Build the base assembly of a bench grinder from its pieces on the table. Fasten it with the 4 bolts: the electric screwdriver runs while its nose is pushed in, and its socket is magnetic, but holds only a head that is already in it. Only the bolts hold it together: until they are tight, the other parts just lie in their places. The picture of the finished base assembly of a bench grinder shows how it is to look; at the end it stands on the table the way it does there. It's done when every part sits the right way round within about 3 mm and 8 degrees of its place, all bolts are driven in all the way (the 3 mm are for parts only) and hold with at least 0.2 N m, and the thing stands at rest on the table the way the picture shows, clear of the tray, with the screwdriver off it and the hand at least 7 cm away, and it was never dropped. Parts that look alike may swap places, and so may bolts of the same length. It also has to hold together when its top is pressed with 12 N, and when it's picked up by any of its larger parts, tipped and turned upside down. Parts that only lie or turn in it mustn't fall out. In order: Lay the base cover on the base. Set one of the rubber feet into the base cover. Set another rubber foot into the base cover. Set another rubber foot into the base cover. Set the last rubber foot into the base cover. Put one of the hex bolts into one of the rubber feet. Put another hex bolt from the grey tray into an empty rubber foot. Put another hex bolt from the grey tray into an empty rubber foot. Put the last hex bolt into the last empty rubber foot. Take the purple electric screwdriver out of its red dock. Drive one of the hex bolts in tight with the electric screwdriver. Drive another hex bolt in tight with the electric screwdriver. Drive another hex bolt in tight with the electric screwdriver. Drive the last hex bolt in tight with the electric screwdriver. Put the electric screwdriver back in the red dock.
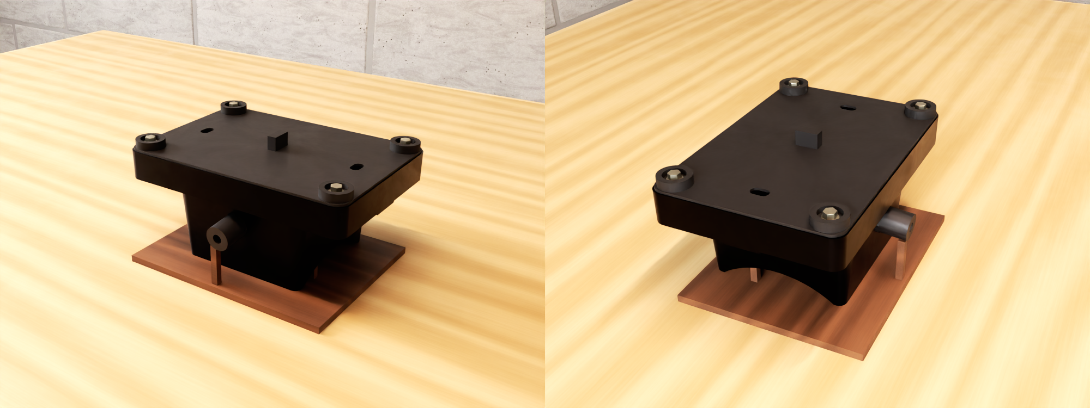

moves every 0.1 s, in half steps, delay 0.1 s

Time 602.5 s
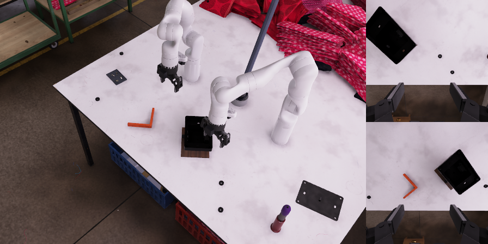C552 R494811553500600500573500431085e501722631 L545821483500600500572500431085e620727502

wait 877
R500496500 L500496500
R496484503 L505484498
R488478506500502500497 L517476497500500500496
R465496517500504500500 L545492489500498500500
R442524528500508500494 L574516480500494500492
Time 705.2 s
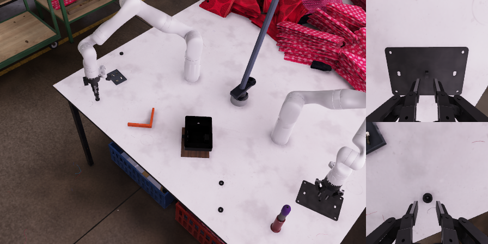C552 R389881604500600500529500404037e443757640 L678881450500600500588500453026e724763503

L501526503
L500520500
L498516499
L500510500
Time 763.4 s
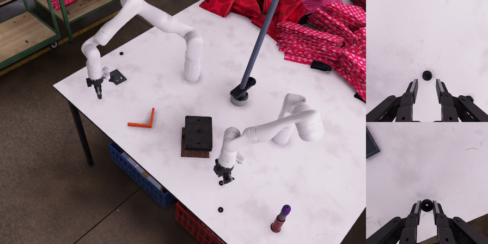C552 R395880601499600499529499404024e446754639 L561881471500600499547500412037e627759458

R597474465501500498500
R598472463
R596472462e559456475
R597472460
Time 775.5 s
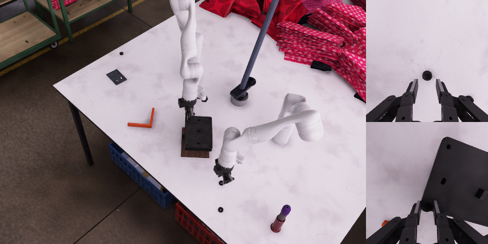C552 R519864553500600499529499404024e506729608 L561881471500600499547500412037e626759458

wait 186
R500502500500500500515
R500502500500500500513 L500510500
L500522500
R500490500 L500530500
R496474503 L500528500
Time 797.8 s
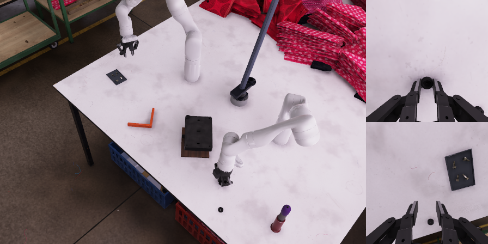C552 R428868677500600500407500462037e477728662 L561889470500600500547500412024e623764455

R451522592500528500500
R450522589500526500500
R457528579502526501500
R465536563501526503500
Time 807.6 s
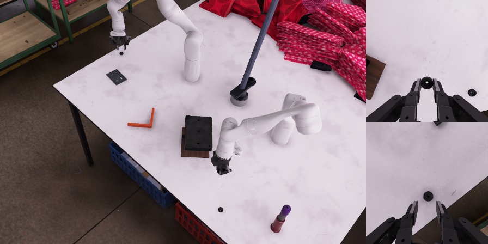C552 R413881705500600500400500497037e457744675 L557872479499600499547500412024e624754463

L463436576
L463444580
L465460581
L468478576
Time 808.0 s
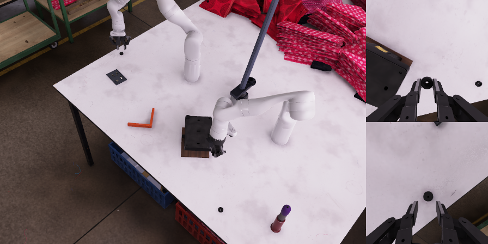C552 R413881705500600500400500497037e457744675 L550859496500600499547500412024e618746472

L476500555
L486516529
L497520507
hold
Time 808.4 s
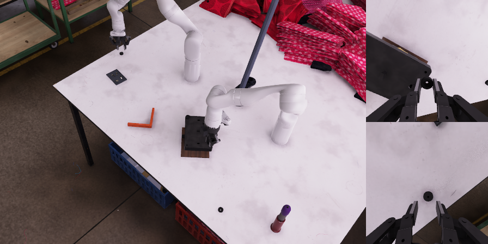C552 R413881705500600501400500497037e457744675 L545857507500600499547499412024e610745478

hold
hold
hold
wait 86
L504508502
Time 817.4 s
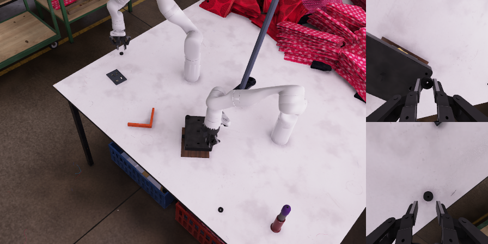C552 R413881705500600500400500497037e457744675 L545858507500600500547500412024e609746477

L506518505
L508522506
L506520505
L504516502
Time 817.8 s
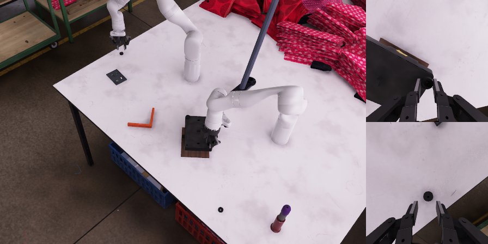C552 R413881705500600500400500497037e457744675 L546862508500600500547500412024e609746477

L500512500
L500506500
L502506501
hold
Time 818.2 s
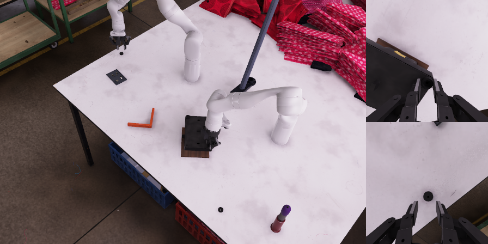C552 R413881705500600500400500497037e457744675 L546864508500600500547500412024e608747476

hold
hold
hold
hold
hold
hold
L500502500
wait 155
R498506499 L500502500500500500514
R496518498 L500502500500500500513
R497528496 L500494500
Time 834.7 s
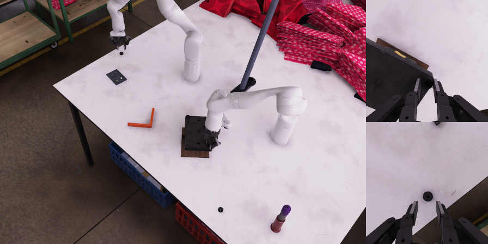C552 R413882705500600501400500497037e457744675 L546864508500600499547499412034e608747476

R499528497 L500480500
R498524499 L494466499504498500500
R500520500 L484462501512494497500
R501514498 L475464501522488495500
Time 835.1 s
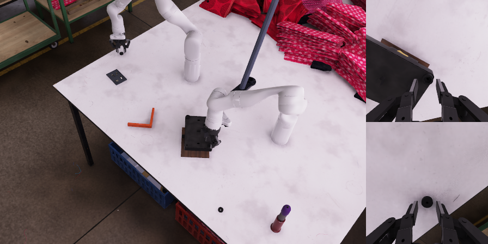C552 R412887705500600500400500497037e454747676 L545860508500600501548501412037e609746477

R500506500 L469470505530486492500
R500504500500500500482 L465476503535484492500
L462478506536486495500
L461478503535484497500
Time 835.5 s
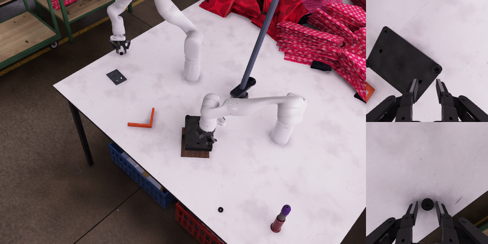C552 R412889705500600500400500497037e453748677 L539853509503597522557517419037e609753470

L461476503534484499500
L461476503536484500500
L460478505535484501500
R500498500500500500493 L461478503536484504500
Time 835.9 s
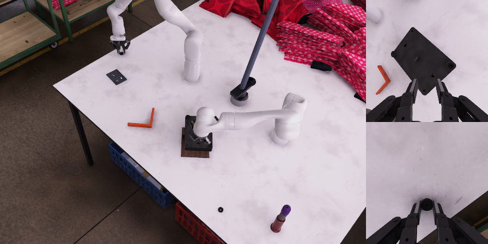C552 R412889705500600501400500497024e453748677 L531848510500589546565535433037e607763462

R500498500500500500504 L461476503535484506500
L460476500534484508500
L458474504533484509500
L460476500532484511500
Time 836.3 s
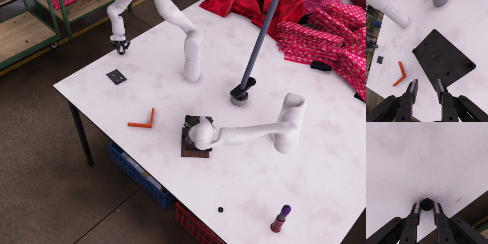C552 R412889705500600501400500497024e453748677 L522842511490575565570552451037e608774454

L462478501534484512500
L459480502533484514500
L459480502532484516500
L458482504530482517500
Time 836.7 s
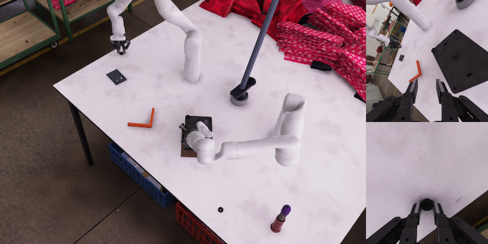C552 R412889705500600501400500497024e453748677 L514838511476557579569567472037e611786448

L460486500529480514500
L460486500527478509500
L462488500528476502500
L462490500527474500500
